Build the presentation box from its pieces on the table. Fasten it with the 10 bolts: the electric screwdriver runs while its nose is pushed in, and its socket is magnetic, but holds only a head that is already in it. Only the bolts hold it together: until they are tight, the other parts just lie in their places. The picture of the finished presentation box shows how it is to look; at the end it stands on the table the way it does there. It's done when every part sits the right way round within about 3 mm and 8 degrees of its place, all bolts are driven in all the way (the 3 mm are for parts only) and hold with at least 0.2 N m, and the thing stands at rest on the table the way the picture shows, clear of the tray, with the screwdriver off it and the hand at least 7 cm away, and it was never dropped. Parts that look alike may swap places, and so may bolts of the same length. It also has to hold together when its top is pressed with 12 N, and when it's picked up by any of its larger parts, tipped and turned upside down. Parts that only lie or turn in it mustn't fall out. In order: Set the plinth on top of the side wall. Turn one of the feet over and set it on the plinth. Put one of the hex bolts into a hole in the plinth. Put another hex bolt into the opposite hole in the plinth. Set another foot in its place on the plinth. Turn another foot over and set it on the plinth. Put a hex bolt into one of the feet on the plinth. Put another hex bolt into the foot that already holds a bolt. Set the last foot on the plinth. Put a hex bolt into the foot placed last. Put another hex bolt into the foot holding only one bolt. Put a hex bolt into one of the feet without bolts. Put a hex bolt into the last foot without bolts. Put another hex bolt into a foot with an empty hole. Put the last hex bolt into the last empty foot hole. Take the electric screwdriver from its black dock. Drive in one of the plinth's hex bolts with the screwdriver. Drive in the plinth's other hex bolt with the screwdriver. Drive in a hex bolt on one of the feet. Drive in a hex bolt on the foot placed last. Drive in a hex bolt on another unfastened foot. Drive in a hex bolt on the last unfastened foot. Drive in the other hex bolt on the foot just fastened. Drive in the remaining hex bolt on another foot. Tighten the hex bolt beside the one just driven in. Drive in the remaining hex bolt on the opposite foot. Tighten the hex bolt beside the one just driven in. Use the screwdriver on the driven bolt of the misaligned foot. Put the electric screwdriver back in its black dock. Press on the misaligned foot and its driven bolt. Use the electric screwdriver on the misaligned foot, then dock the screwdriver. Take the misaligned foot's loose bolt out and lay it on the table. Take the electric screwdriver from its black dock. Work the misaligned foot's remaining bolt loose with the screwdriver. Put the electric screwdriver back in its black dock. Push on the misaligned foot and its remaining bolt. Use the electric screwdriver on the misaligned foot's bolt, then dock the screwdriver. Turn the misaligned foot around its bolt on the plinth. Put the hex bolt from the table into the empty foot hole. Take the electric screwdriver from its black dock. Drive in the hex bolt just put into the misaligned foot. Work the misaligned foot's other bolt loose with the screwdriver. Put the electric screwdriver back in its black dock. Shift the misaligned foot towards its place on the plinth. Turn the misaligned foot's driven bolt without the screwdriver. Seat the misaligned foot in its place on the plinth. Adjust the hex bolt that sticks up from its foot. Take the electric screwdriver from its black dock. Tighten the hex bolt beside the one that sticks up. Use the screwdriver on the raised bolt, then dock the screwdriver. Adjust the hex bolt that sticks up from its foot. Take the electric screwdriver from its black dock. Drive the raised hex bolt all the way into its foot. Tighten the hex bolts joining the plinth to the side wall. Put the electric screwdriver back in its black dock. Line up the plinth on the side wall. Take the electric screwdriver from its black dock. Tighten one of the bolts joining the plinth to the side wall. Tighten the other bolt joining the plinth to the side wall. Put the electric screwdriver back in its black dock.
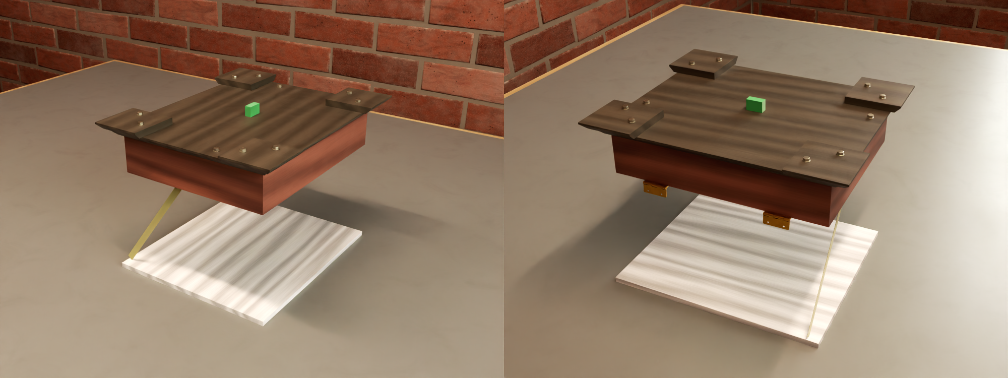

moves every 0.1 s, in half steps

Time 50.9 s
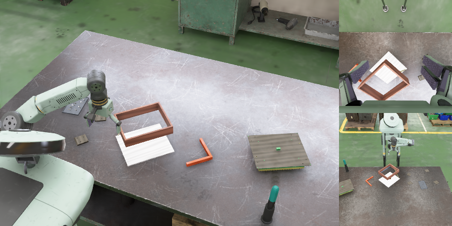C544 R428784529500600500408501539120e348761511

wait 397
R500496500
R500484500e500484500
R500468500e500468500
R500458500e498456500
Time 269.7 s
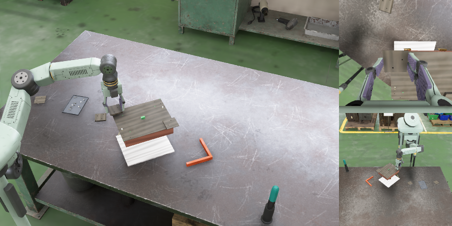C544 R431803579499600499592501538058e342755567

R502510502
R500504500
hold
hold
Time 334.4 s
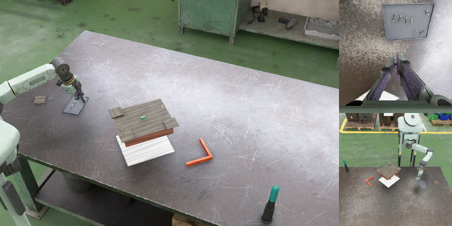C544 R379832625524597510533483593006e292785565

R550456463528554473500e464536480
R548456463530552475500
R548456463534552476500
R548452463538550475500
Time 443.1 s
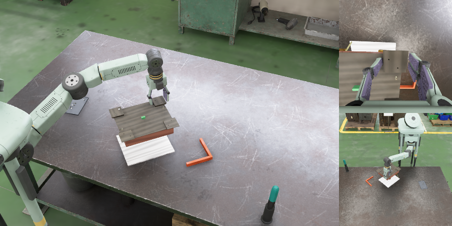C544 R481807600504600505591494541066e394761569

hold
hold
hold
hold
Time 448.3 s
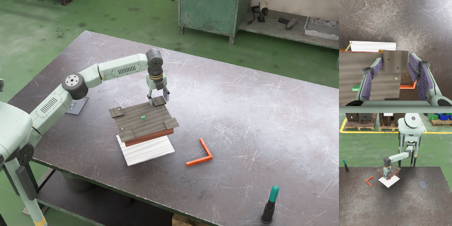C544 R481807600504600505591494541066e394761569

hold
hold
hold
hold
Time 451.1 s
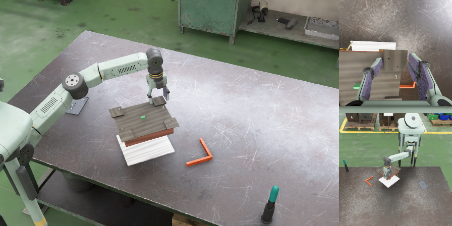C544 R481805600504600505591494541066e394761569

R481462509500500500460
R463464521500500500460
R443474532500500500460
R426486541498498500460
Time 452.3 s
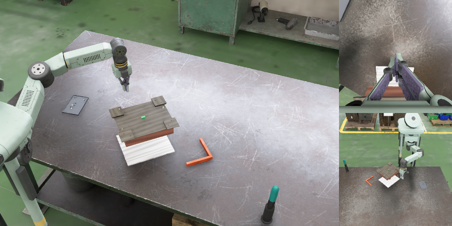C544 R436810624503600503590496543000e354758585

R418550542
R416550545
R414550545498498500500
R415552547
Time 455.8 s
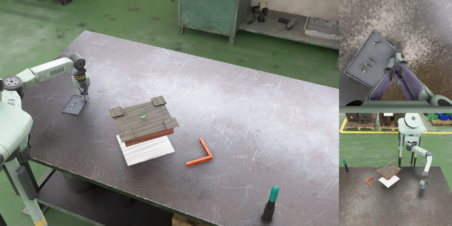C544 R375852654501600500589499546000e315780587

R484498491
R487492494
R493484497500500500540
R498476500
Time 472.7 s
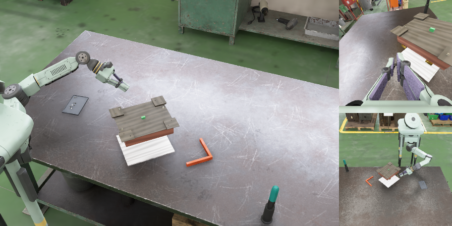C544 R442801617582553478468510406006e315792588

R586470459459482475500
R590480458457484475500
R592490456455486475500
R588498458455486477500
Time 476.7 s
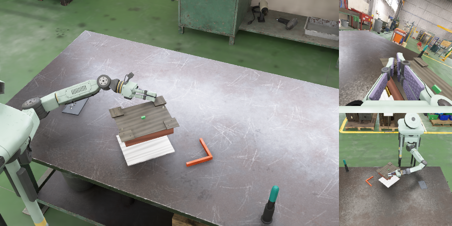C544 R474803601596514475482463409006e332813588

hold
hold
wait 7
R500502500
R500504500
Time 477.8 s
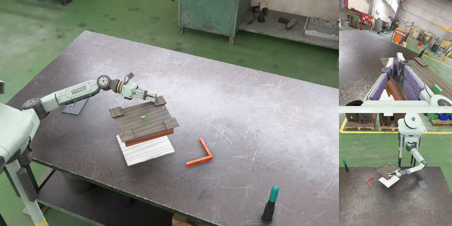C544 R474804601596514475482463409006e332814588

hold
hold
hold
hold
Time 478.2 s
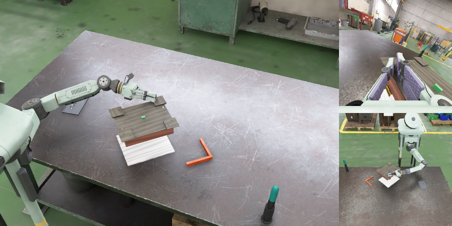C544 R474804601596514475482463409006e332814588

hold
hold
hold
hold
R500500500500500500505
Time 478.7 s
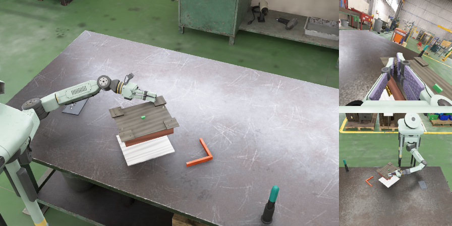C544 R474804601596514475482463409006e332814588

hold
hold
hold
hold
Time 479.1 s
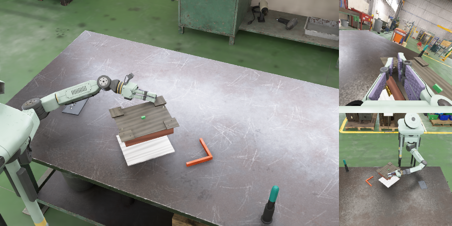C544 R474804601596514475482463409011e332814588

hold
hold
hold
hold
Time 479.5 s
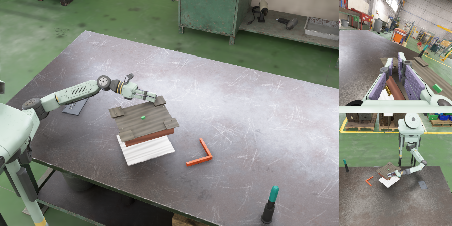C544 R474804601596514475482463409011e332814588

hold
hold
hold
hold
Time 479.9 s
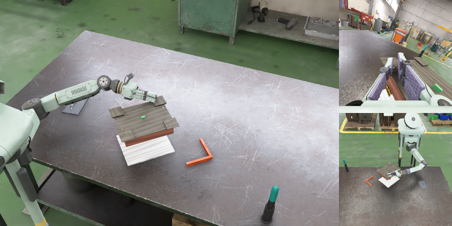C544 R474804601596514475482463409011e332814588

hold
hold
hold
hold
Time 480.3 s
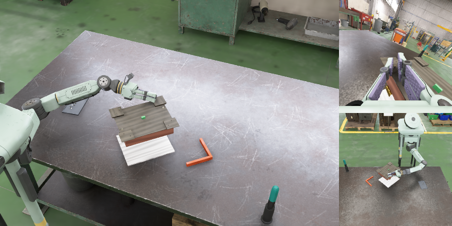C544 R474804601596514475482463409011e332814588

hold
hold
hold
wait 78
R500492500
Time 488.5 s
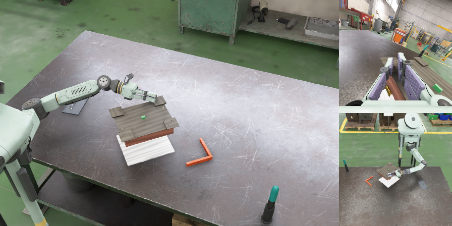C544 R474804601596514475482463409011e332814588

R498484500
R487478504499500504500
R473476509500500510489
R450476519503498518500
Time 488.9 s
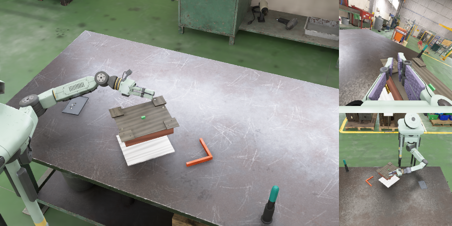C544 R471800602595518475483462409009e329809589

R431480526504498524500
R412490533505500530500
R403502535504500534500
R401516535504500536500
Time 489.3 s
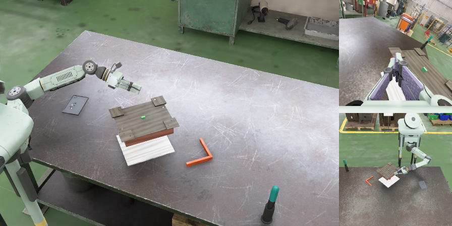C544 R455798608591536477491463407000e318795588

R399526538504498538500
R403536535504498536500
R404544535504498538500
R406552534504498538500
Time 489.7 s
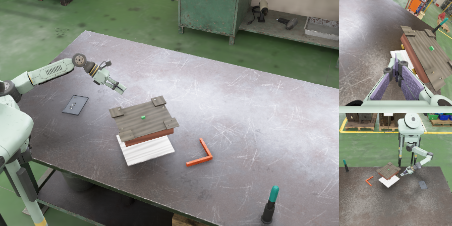C544 R433806616577561481503466406000e308785585

R406554534504498538500
R406556534504498538500
R408554534506498537500
R407554536506498537500
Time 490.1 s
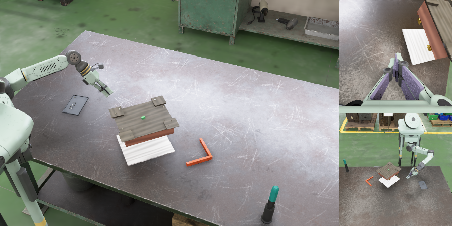C544 R413817624559579485513472405000e303778582

R407552536506498535500
R406554534506496535500e490466488
R404556533506496537500
R404554533506496537500
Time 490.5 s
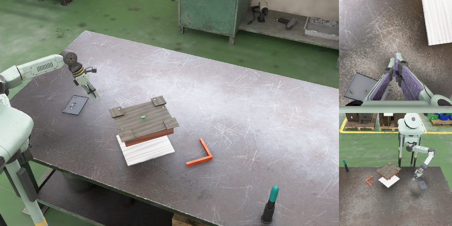C544 R397827630541591489520479404000e301772580

R404552535508496537500
R406554532508496535500
R404554533508496537500
R414550529508496533500
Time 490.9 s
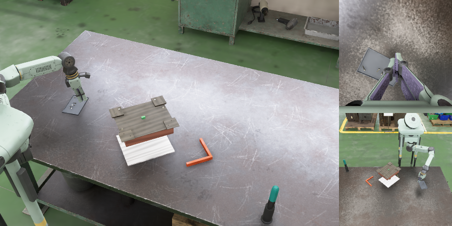C544 R374840638514599496528492404000e300768579

R427544527507496527500
R447538519506498521500
R464532514503498516500
R481522507
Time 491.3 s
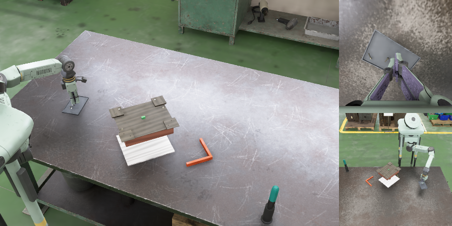C544 R364847642501600499530499405000e301768579

R494512503
R500506500
hold
hold
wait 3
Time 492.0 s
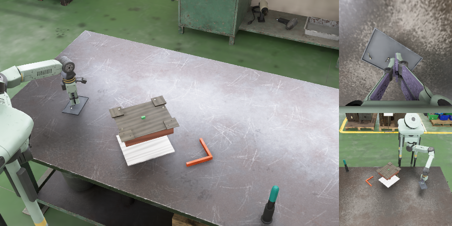C544 R364848642501600499530499405000e301769579

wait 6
R500502500
R500504500
R500508500
R502510500
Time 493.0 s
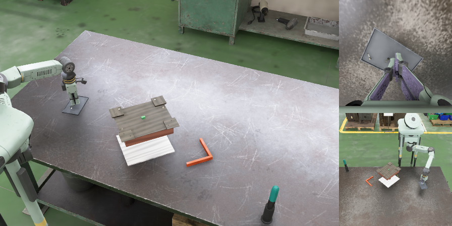C544 R364849642501600499530499405000e301769579

R500512502
R501512504
R497510507
R496506511
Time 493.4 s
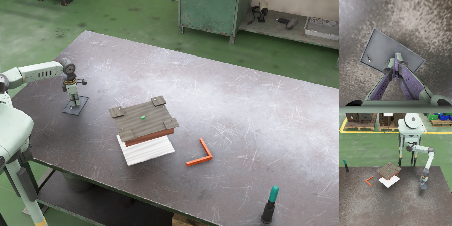C544 R364852643501600499530499405000e302770580

R494502513
R496500515
R496500515
R495500517
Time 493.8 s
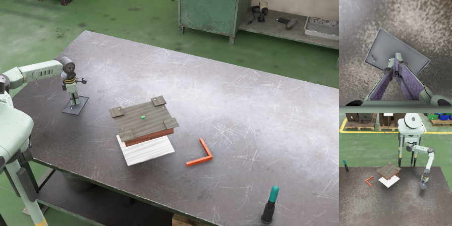C544 R363852646501600499530499405000e303771581

R496494513
R497486509502500502540
R500478502
R502472498500500500500
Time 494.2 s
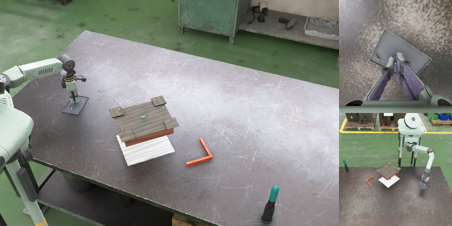C544 R363849647500600500530500405010e304770581

R501474496
R502482498
R500492498
hold
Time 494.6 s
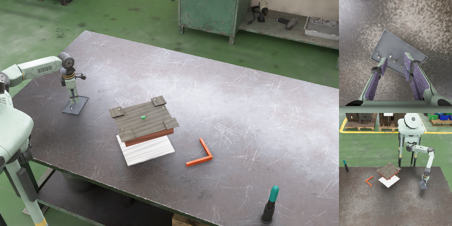C544 R363845647500600500530500405040e303769580

hold
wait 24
R500500500500500500472
R501500504500496500500
R503500508500492500500
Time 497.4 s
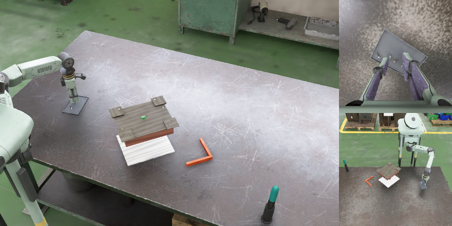C544 R363845647500600500530499405035e304769580

R504502513500484500500
R507504517500480500500
R507506519500478500500
R507508517502480500500
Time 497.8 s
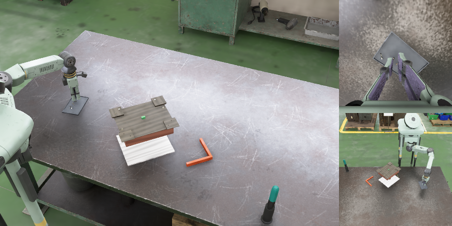C544 R364846650500600499543499410012e307770582

R504508511502486500500
R501506506
R500504502500498500500
hold
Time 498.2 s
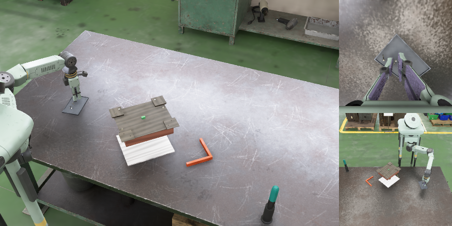C544 R365847652500600500548500413012e308770583

hold
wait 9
R500500500500500500503
R500504500500498500500
R500510500500496500500
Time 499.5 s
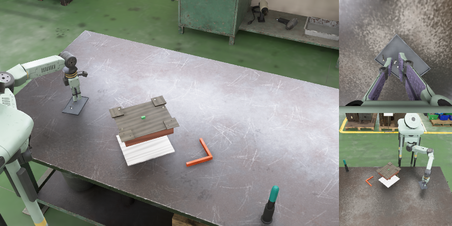C544 R365847652500600500549500413015e308771583

R500516500500496500495
R500520500500496500500
R500518500
R500514500
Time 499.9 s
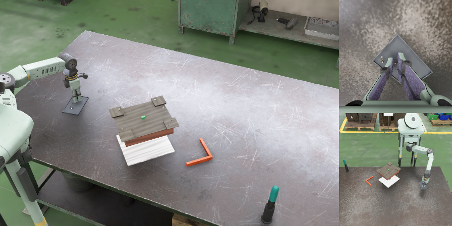C544 R365851652500600500551500414010e308772583

R500510500
R500508500
R500506500
R500504500
hold
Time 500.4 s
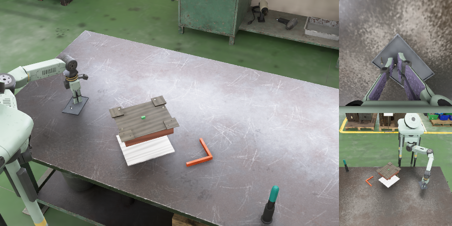C544 R365853652500600500551500414010e308773583

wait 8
R500504500500498500495
R500504500500498500495
hold
hold
